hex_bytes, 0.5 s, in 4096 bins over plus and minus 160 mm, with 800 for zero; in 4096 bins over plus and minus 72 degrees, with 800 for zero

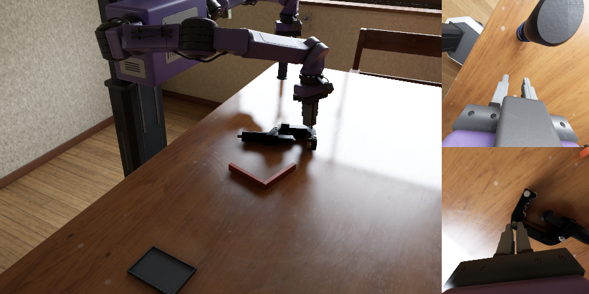R 268 544 1020, 6 99 -8, -87 1 -50, 11. L 249 461 1426, 1 100 1, 100 -1 0, 30. Camera 600, -1 53 85, 100 1 0

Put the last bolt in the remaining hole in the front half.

7FD80380C800800801E988047FD802800800801ACF
